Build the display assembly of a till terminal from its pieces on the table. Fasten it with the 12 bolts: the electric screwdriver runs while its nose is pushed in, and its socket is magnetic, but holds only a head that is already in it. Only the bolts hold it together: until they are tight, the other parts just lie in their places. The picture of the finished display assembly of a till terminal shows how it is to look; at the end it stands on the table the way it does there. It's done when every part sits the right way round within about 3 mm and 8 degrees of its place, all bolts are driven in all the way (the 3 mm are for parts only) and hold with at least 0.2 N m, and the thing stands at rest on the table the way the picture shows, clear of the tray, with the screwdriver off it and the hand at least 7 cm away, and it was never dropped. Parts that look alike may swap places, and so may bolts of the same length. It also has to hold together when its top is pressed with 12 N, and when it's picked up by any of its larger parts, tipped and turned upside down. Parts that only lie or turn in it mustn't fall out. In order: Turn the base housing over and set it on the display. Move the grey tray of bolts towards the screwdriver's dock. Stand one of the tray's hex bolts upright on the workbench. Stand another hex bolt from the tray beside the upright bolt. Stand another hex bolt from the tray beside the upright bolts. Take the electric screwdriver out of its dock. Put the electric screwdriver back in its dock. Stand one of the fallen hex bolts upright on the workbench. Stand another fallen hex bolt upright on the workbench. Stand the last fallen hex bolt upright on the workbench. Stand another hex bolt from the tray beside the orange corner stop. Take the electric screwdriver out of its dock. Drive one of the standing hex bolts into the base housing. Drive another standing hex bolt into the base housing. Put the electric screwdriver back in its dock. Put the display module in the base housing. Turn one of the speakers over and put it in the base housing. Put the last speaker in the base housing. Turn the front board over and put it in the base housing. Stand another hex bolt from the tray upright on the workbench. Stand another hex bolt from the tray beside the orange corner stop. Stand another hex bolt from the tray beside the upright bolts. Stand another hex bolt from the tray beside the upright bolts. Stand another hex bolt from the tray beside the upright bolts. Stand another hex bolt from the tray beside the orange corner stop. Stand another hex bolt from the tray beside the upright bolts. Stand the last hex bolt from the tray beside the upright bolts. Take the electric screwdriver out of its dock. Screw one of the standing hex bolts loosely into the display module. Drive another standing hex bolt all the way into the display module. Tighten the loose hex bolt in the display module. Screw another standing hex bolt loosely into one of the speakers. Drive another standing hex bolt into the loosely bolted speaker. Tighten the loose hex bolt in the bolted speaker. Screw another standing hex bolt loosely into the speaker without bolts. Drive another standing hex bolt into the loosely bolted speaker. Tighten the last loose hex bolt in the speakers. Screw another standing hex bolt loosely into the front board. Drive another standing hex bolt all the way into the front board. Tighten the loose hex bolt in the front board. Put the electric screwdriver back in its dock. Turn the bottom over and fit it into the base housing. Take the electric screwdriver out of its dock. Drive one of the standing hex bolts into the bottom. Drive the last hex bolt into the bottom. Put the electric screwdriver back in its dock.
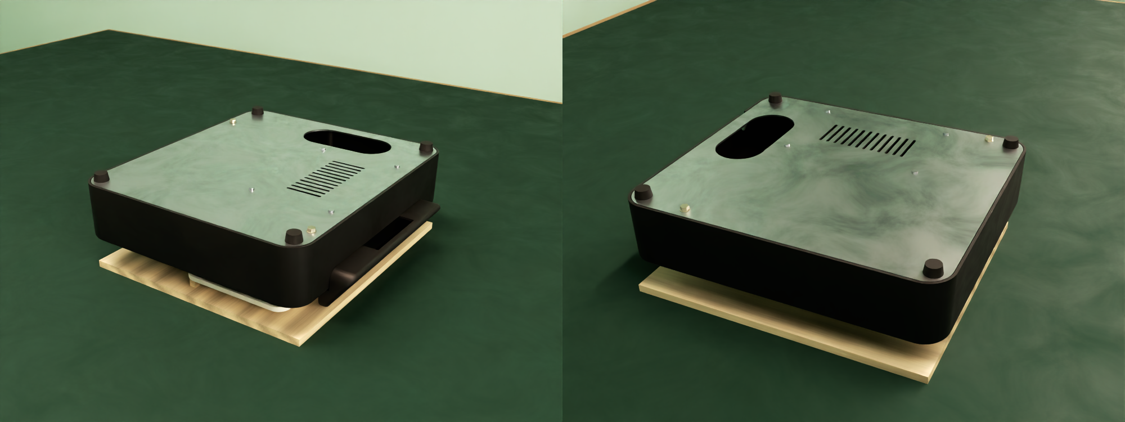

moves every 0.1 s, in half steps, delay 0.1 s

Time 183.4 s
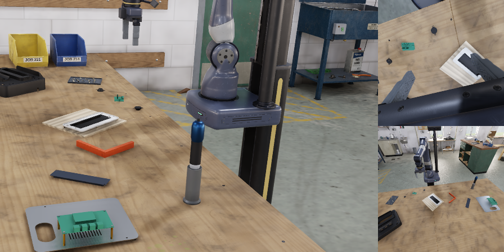C520 R451598747500600500541500409110e531514759

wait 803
Re496492500
R500502500e494482500
Re490476498
Re490470498
Re488466498
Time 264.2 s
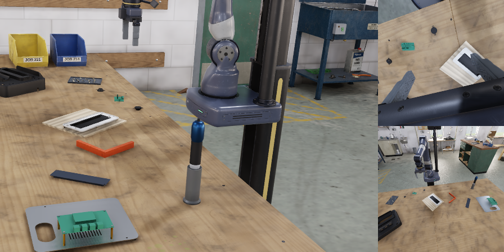C520 R451598747500600500541500409110e529511759

Re486464498
Re484464498
Re484466498
Re486468498
R500498502e488474498
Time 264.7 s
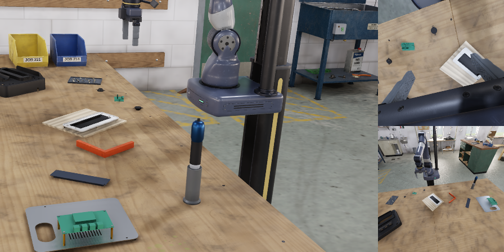C520 R451598747500600500541500409110e525501758

Re490478498
hold
hold
R502498500
hold
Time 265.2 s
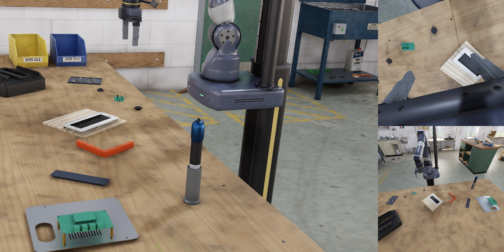C520 R451598747500600500541500409110e523497758

hold
hold
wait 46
B500499500
B499492500
B499481500
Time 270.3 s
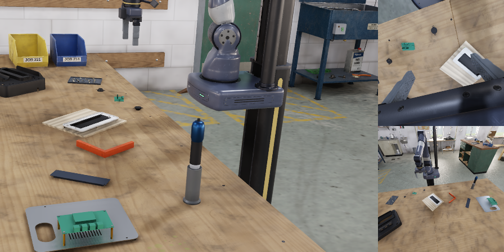C520 R451598747500600500541500409110e523497758

B498469500
B497459500
B496451500
B496444500
B496439500
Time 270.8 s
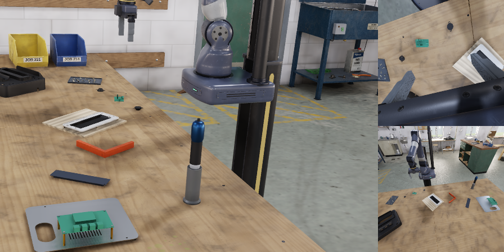C520 R444598767500600500541500409110e517497775

B496437500
B496437500
B496438500
B496442500
B496449500
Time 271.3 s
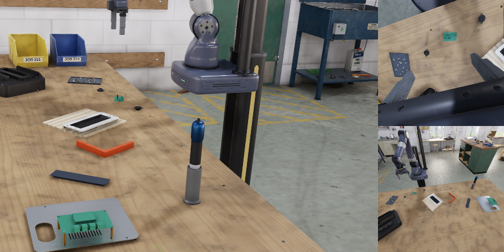C520 R432598800500600500541500409110e505497807

B497458500
B498468500
B499479499
B499490500
hold
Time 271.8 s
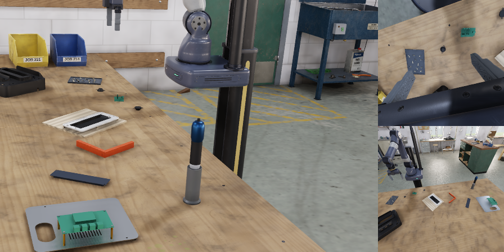C520 R425598817500600500541500409110e497497827

hold
hold
hold
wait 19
R496500500502496500500
R488504498504490500500
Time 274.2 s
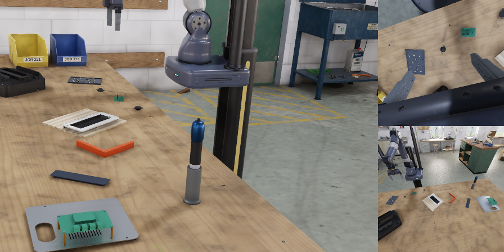C520 R425598817500600500541500409110e497497828

R472510493508476502500
R454518491514462502496
R438526487520452502500
R424534484522446503494
R418534482524442503500
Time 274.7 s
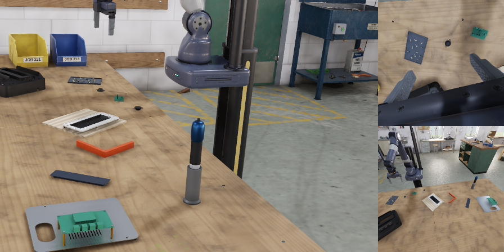C520 R413603814496599513568512428104e487499824

R416534482524442503500
R416532480524442503500
R416530482526440503495
R416532480526442503500
R411536476528442503500
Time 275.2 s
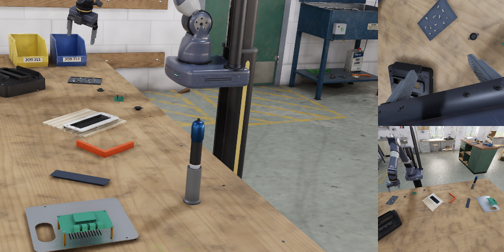C520 R390612809483594530595524480099e468509815

R409536476528442503500
R407534476530442503496
R407532476532444503500
R409532474532446503497
R407532472534446503500
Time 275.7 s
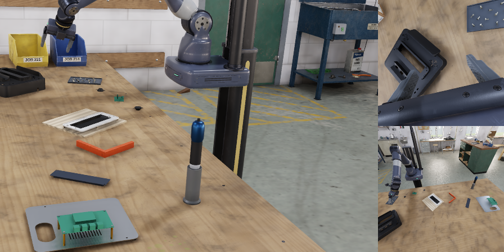C520 R364622802463583541590521538092e452524805

R405532470536448503500
R411532474534452503500
R420530480530458503500
R440526487522470503500
R464518495514482502503
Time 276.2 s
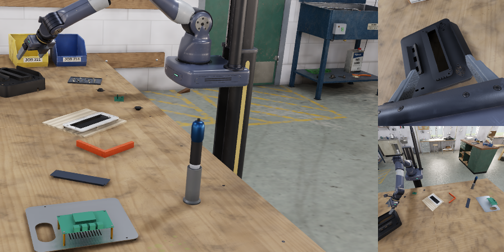C520 R340632795443569544564503577092e440544798

R482508500
R494502502500498502495
hold
hold
R500498500500500500505
hold
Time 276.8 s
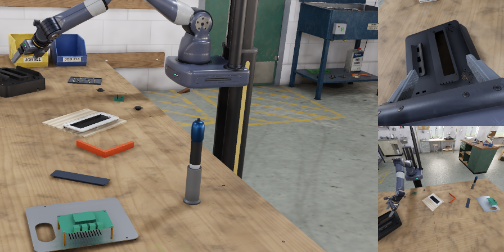C520 R337634794440567544560500580095e437549797

R502498502
hold
hold
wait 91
R502498500500500500503
R496506504
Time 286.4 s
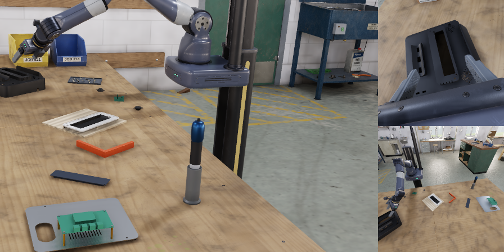C520 R336634794440567544560500580090e437549797

R488516510500498500489
R478528519
R467538527500500502489
R461546531
R461548529500498500500
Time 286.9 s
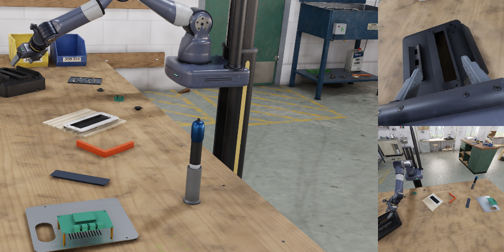C520 R331640798440567544559500581076e434556799

R467542527
R473534523
R478524519
R484518514500500502503
R490512508
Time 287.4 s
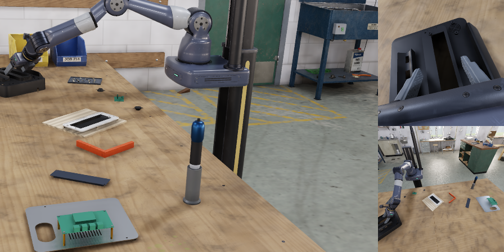C520 R322651804440567544559500581076e428570802

R492506506500500500497
R496502504
hold
hold
hold
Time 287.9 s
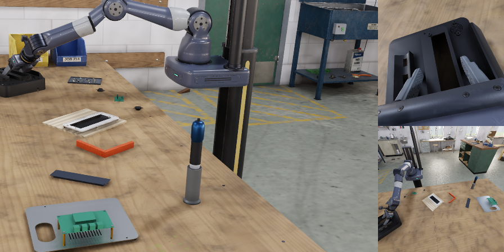C520 R320653806440567544559500581075e427575803

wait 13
R502498502500500500460
R502498502500500500460
R502498502500500500460
R502498500500500500460
R502498500500500500490
R502498500500500500490
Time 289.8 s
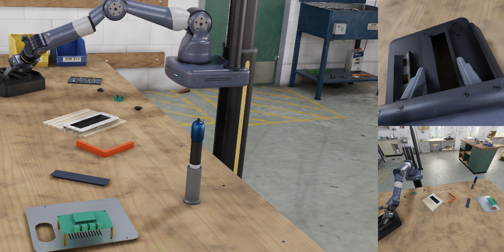C520 R320653806440567544559500581061e427574803

R502498502500500500490
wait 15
R500494500
R500488500
R500472500
R502458500
R504448500
R504448502
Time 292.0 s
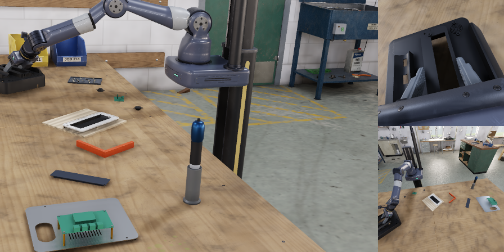C520 R320648806440567544559500581060e428571803

R502454500
R500466500
R502480500
R502490500500500502500
hold
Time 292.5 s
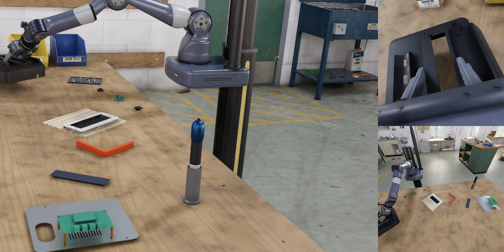C520 R320639806440567544559500581060e429564803

hold
hold
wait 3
B500503500
B500511500
B500520500
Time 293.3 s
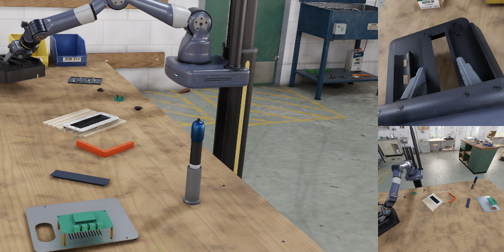C520 R321638805440567544559500581060e430564803

B500529500
B500537499
B500544499
B500550500
B500557500
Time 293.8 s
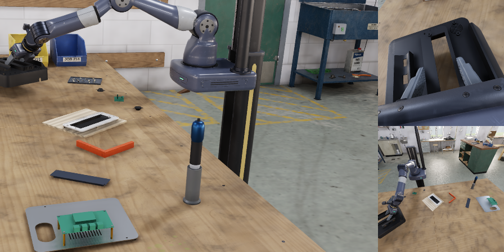C520 R327638792440567544559500581060e437564788

B500561499
B501565499
B501567499
B500568499
B500568499
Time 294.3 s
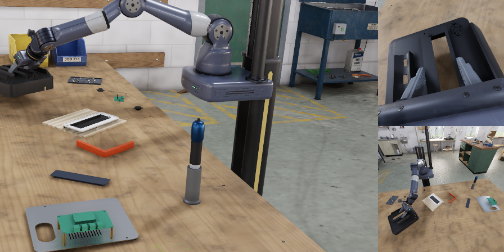C520 R341638759440567544559500581060e450564756

B500566499
B500564499
B500562499
B500556500
B500552500
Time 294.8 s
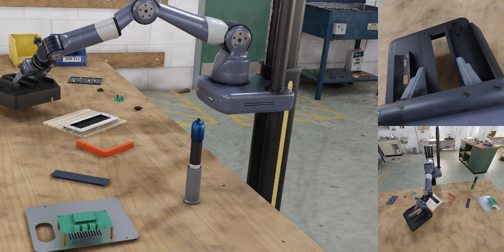C520 R356638726440566544559500581060e465564724

B501544500
B501536499
B500528499
B499520500
B500511500
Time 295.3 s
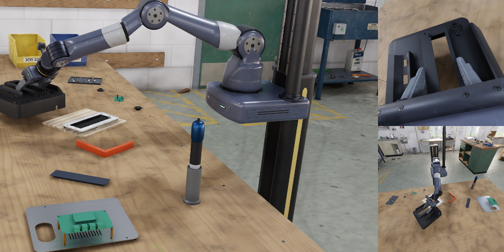C520 R365638706440567544559500580060e474564703

hold
hold
hold
hold
hold
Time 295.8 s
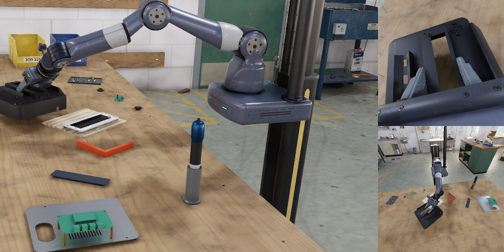C520 R366638704440567544559500580060e475564700

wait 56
R502492500
R500482500
R504468500502500500500
R510456504504500498500
R522452509508500494500
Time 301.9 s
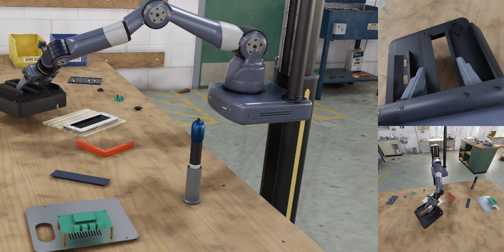C520 R366635703440566545559499580060e475562700

R538460515516500488500
R552470521522500483500
R561482525529500479500
R565492528531500479500
R569498530531500477500
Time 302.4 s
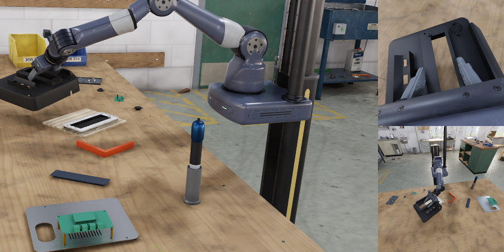C520 R377626708448565556558478579060e480551699

R569498530533500477500
R567496528533500479500
R567496526533500477500
R567492528533500477500
R567490526535500477500
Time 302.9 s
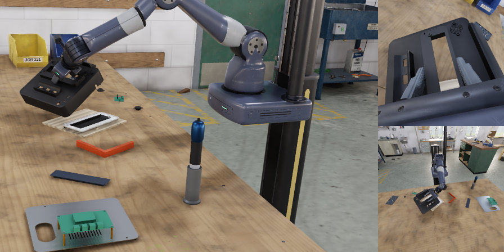C520 R395626715461555574549444567060e483545697

R565492524533500479500
R563494522533500479500
R561492523533500477500
R559490523533498477500
R557492525533498479500
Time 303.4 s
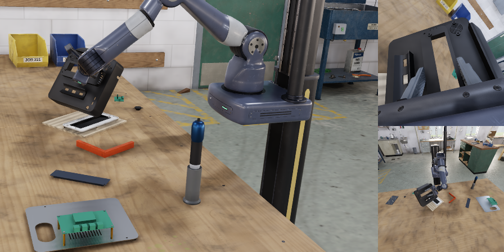C520 R413624722471537588533417546060e486543694

R555494525533498479500
R553496523533498479500
R548498521528498481500
R542508517524498483500
R532518513518500488500
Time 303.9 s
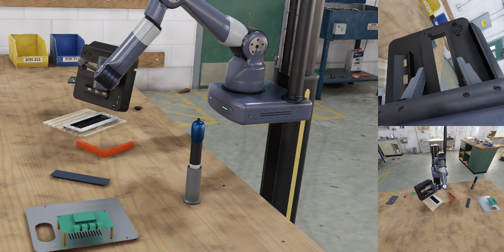C520 R427623728473515595513403519060e486544692

R518524506510500494500
R508524504504500496500
R504518504
R502508502
R502502502
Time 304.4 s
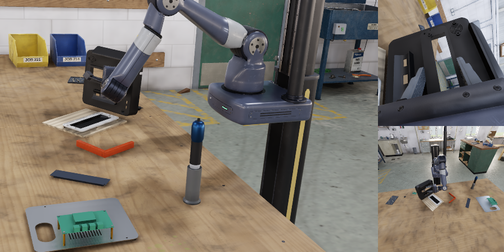C520 R431629729474508596507401510060e484550690

hold
hold
hold
R502498500502500500500
hold
hold
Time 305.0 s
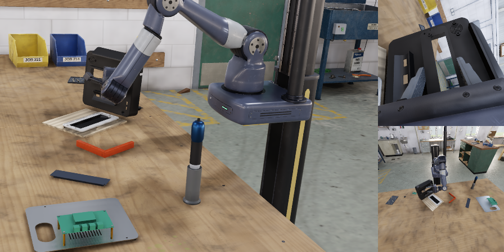C520 R432629729474507596507401509060e484550690

hold
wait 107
R500500504
R500504506
R500510506
R500512504
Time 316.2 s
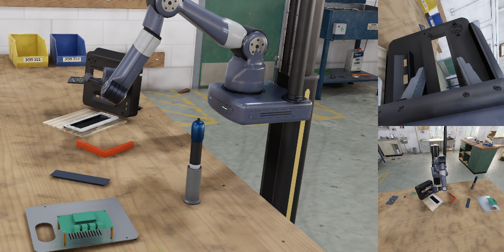C520 R431630730474507596507401509060e483551691

R502512504
R504510502
hold
hold
hold
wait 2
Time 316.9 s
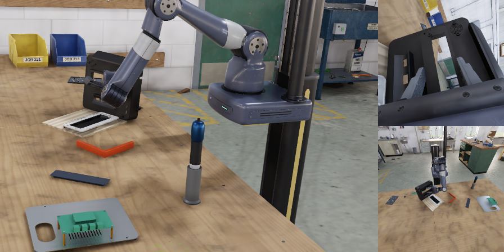C520 R431633730474507596507401509060e482554690

hold
hold
hold
R500500502
R500504502
R500506502
R502506502
R502498500
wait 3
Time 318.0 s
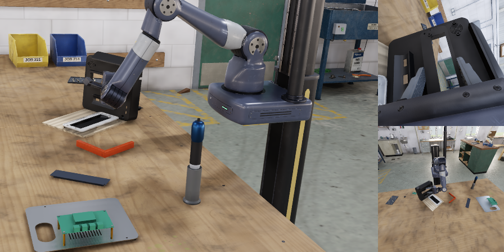C520 R431634730474507596506401509060e482554690

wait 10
R502498502498500502514
R502498502498500502512
hold
hold
hold
hold
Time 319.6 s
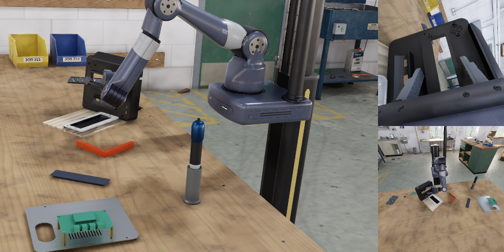C520 R431634730473508596507401510072e482554690

hold
hold
hold
hold
hold
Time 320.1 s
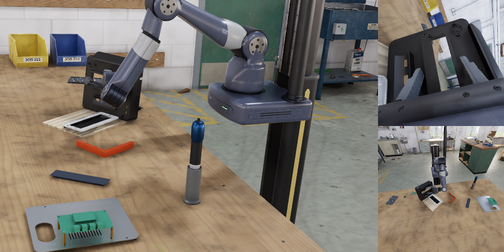C520 R431634730473508596507401510072e482554690

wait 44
R502498500
R504498494
R506498488
R509498478
R511494470
R511482466
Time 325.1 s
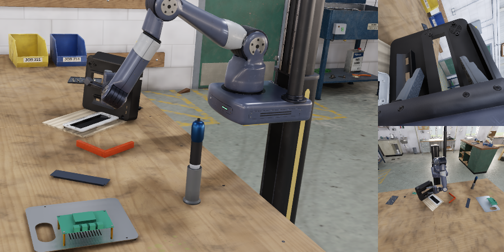C520 R432634727473508596507401510072e483554688

R511468468
R511448476
R508428486
R502412494
R498400498
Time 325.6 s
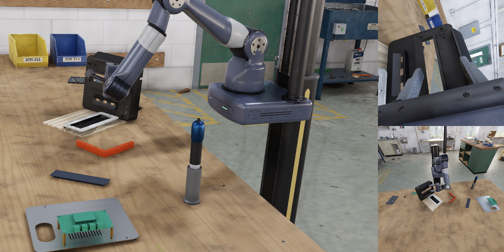C520 R435622720473508596507401510072e489545686

R500398502
R502404504500502500503
R504416506496506502500
R506428510490510506495
R510452516480518514500
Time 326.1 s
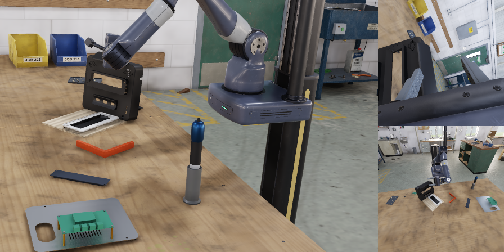C520 R434597720475510596507401512075e498528691

R514474520470528519496
R516492520463534521500
R515506522461538523497
R515510524461542523500
R517508524461544521497
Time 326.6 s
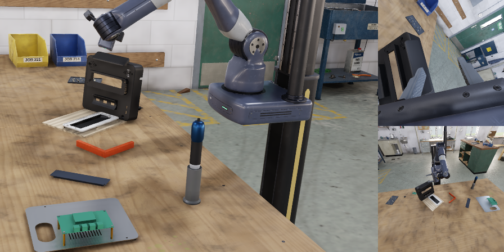C520 R438591724497535594530411534064e502521699

R518506520461544521500
R516506516461544521500
R516506516464546519500
R516508516464548517495
R514508516464550515500
